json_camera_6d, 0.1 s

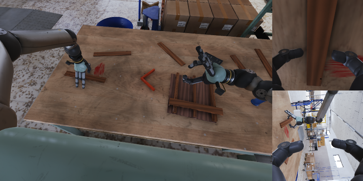R 205 -78 499, -99 -13 5, 3 -51 -86, 48, tips 0 -34 129, 23 102 129, 0 32 131, -23 101 131. L -346 -104 855, 0 53 85, 21 -83 52, 48, tips 0 33 129, 23 -101 130, 0 -32 131, -23 -101 130. Base. Camera 697, 0 -52 -86
{"right": {"position": [0.205, -0.078, 0.499], "rotation": [-0.135, 0.848, -0.512, 0.027, -0.514, -0.858], "gripper": 0.048, "thumb": [0.000, -0.034, 0.129], "index": [0.023, 0.102, 0.129], "middle": [0.000, 0.032, 0.131], "ring": [-0.023, 0.101, 0.131]}, "left": {"position": [-0.346, -0.104, 0.855], "rotation": [-0.978, -0.179, 0.111, 0.210, -0.830, 0.517], "gripper": 0.048, "thumb": [0.000, 0.033, 0.129], "index": [0.023, -0.101, 0.130], "middle": [0.000, -0.032, 0.131], "ring": [-0.023, -0.101, 0.130]}, "base": [0.000, 0.000, 0.000]}

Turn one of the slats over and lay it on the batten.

{"right": {"position": [0.205, -0.078, 0.499], "rotation": [-0.135, 0.848, -0.512, 0.027, -0.513, -0.858], "gripper": 0.048, "thumb": [0.000, -0.034, 0.130], "index": [0.023, 0.102, 0.129], "middle": [0.000, 0.033, 0.131], "ring": [-0.023, 0.103, 0.129]}, "left": {"position": [-0.346, -0.101, 0.860], "rotation": [-0.978, -0.179, 0.110, 0.210, -0.832, 0.514], "gripper": 0.048, "thumb": [0.000, 0.033, 0.129], "index": [0.023, -0.103, 0.129], "middle": [0.000, -0.033, 0.131], "ring": [-0.023, -0.103, 0.129]}, "base": [0.000, 0.000, 0.000]}
